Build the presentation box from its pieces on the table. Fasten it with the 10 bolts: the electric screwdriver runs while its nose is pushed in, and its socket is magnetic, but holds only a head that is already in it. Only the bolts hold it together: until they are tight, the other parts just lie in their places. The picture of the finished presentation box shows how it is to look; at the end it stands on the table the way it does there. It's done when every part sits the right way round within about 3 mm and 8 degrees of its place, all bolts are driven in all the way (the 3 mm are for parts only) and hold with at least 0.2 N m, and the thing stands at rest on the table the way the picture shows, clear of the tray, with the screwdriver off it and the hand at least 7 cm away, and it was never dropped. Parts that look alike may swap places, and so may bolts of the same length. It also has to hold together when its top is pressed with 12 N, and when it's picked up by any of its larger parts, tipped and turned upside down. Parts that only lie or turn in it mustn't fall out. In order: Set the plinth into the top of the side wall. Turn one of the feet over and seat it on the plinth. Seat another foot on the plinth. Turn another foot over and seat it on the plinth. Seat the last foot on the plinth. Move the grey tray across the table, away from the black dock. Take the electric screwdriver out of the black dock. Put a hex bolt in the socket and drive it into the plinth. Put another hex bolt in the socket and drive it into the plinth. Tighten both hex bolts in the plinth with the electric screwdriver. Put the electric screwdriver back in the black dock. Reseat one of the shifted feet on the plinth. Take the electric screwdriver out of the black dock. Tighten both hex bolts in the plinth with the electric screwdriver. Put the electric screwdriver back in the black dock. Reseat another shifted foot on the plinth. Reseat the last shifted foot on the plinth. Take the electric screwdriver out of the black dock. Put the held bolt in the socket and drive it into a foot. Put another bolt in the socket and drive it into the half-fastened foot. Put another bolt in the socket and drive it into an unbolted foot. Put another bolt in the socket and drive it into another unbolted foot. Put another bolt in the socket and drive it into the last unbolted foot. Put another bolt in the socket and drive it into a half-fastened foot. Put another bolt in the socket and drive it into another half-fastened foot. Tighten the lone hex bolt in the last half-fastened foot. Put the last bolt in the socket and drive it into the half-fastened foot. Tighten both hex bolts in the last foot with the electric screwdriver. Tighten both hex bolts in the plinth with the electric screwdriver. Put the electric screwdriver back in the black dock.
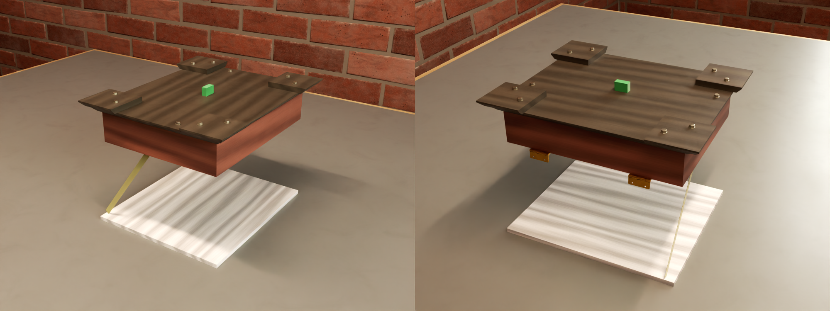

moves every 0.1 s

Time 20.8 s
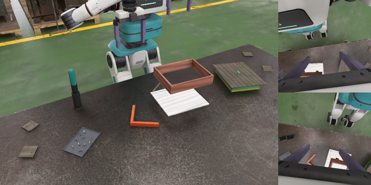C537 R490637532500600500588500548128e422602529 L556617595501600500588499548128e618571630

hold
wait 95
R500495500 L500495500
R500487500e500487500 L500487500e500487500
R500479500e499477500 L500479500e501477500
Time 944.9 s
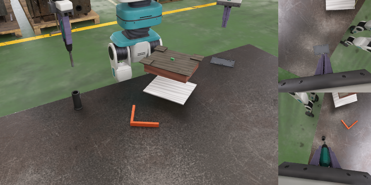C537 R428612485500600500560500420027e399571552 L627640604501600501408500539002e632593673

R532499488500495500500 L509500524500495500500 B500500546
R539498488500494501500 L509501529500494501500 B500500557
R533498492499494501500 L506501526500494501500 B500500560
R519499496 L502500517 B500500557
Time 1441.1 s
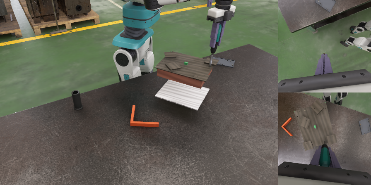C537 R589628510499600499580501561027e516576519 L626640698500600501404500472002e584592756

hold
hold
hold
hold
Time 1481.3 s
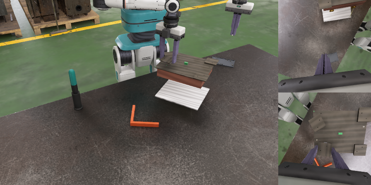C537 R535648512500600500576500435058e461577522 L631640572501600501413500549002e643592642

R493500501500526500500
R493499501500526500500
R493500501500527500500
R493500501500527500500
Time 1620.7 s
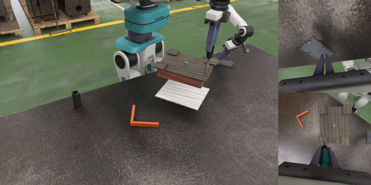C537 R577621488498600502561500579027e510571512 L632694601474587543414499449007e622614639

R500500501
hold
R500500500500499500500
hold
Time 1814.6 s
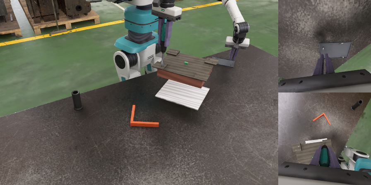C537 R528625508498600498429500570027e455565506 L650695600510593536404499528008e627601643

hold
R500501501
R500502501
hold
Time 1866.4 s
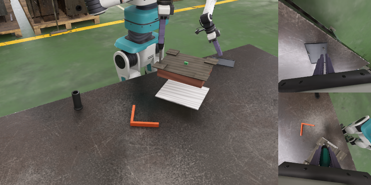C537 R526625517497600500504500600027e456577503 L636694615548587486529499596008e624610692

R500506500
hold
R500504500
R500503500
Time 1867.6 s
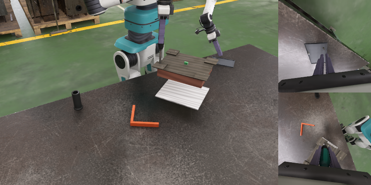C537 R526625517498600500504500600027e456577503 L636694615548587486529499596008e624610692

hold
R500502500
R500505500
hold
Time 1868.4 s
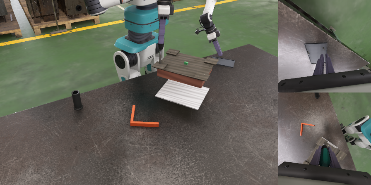C537 R526625517498600500504500600027e456577503 L636694615548587486529499596008e624610692

hold
hold
R500499500
hold
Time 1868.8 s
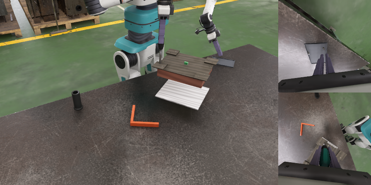C537 R526625517498600500504500600027e456577503 L636694615548587486529499596008e624610692

R500499500500502500500
R500499500500519500500
R499499501500539500500
R499499501500548500500e497496501
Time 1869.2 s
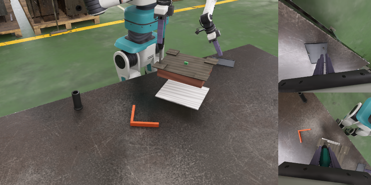C537 R526625517498600501542500591027e455577503 L636694615548587486529499596008e624610692

R500499501500549501500
R501499501500549501500
R501499500500549500500
R501500500500550500500e496496502
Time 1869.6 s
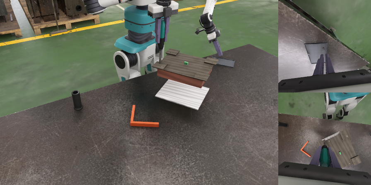C537 R526625517499600503593500537027e455576504 L636694615548587486529499596008e624610692

R501500500500550500500 Le500499500
R501500500500550500500
R501500500500550500500
R501499500500550500500
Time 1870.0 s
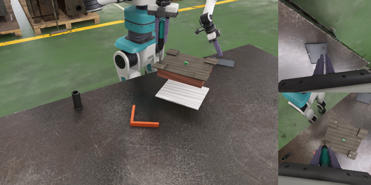C537 R527625517501600502593500462027e453574504 L636694615548587486529499596008e624610692

R501499500500550500500
R501499500500550500500
R501499499500550500500
R501499499500550500500
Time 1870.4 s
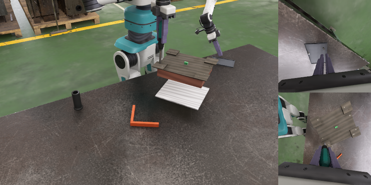C537 R527625516502600501540500408027e453574505 L636694615548587486529499596008e624610692

R500499499500550499500
R500499499499549499500e498495501
R500499499499549500500
R501499499500550500500
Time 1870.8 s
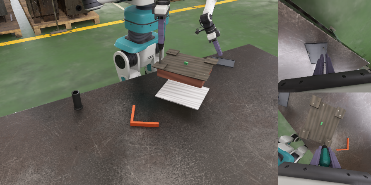C537 R527625516502600499466500406027e452572505 L636694615548587486529499596008e624610692

R500499499500548500500
R500500500499531500500
R500501501499511500500
hold
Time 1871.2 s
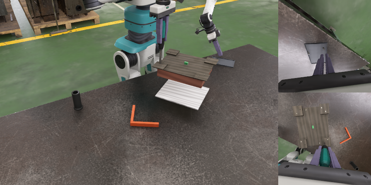C537 R526625516502600498434499425027e453572505 L636694615548587486529499596008e624610692

hold
R499502500
hold
hold
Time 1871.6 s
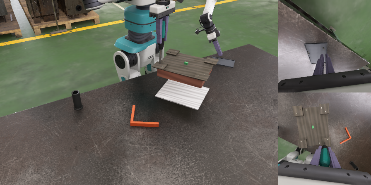C537 R526625516502600498434500425027e453572505 L636694615548587486529499596008e624610692

R500501500500500500500
hold
hold
hold
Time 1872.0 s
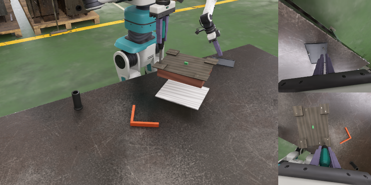C537 R526625516502600498434499425027e453572505 L636694615548587486529499596008e624610692

hold
R500502500
R500502500500508500500e499497501
R500501500500528500500
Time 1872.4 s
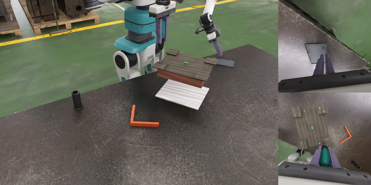C537 R526625516502600497426500433027e453572505 L636694615548587486529499596008e624610692

R499501499500543500500
R499501499500548500500
R499501499500547500500
R499502500500544500500e501495500
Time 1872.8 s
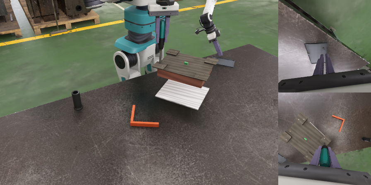C537 R526625516500600497400500497027e454571505 L636694615548587486529499596008e624610692

R499501500500540500500
R499501500500535500500
R499501500500530500500
R500501500500525500500
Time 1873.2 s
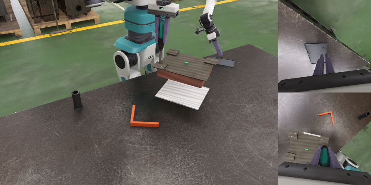C537 R526625516499600497411500546027e454569505 L636694615548587486529499596008e624610692

R500502500500519500500
R500502499500512500500
R500501499500507500500
R500499499
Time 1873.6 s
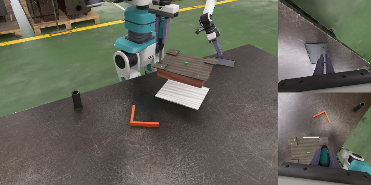C537 R526625516498600498421500561027e454569505 L636694615548587486529499596008e624610692

R500499500
R500499500
hold
hold
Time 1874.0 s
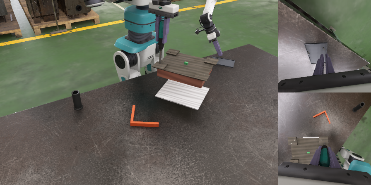C537 R526625516498600498420500560027e454569505 L636694615548587486529499596008e624610692

hold
R500500500
R500501500
hold
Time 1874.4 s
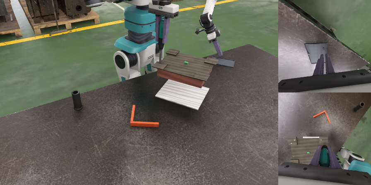C537 R526625516498600498420500560027e454569505 L636694615548587486529499596008e624610692

R500502500500506500500
R500502500500520500500
R499501500500528500500e499496501
R499501500500524500500
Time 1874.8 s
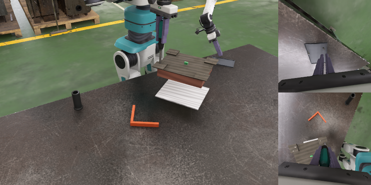C537 R526625516498600498441500581027e454568505 L636694615548587486529499596008e624610692

R499501500500515500500
R500500500500507500500
R500499500
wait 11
R500500500
R500501500
hold
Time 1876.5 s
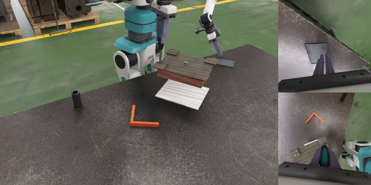C537 R526625516498600498449500586027e454568505 L636694615548587486529499596008e624610692

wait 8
R500502499
hold
hold
hold
hold
hold
hold
hold
R501502500
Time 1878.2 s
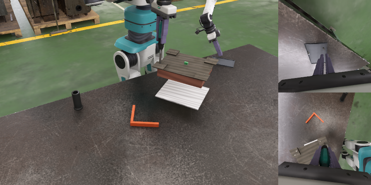C537 R526625516498600499449500586027e454568505 L636694615548587486529499596008e624610692

R501502500500496500500
R501502499500477500500
R501502499500458500500
R501502499500450500500
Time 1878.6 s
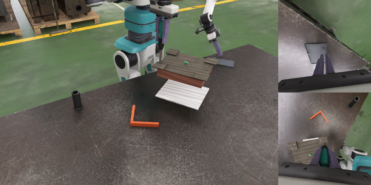C537 R526625516498600498424500565027e454569505 L636694615548587486529499596008e624610692

R501502500500449500500e497502500
R500502500500449500500
R500502500500449500500
R500502500500449500500
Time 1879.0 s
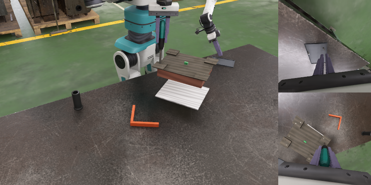C537 R526625516500600497400500493027e454570505 L636694615548587486529499596008e624610692

R500502500500449500500e496503500
R500502500500448500500
R501502500500448500500
R500502500500449500500
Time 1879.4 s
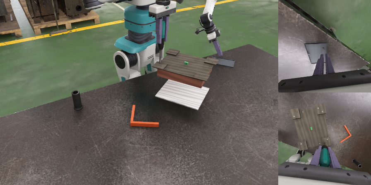C537 R526625516502600498434500425027e453572505 L636694615548587486529499596008e624610692

R500501500500449500500e497502500
R500502501500449500500
R500502501500449500500
R500502501500449500500
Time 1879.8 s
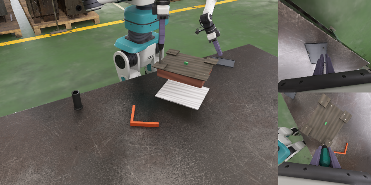C537 R527625516503600500505500400027e452573505 L636694615548587486529499596008e624610692

R500502500500449500500e499502500
R500502500500449500500
R500502501500453500500
R500502500500472500500
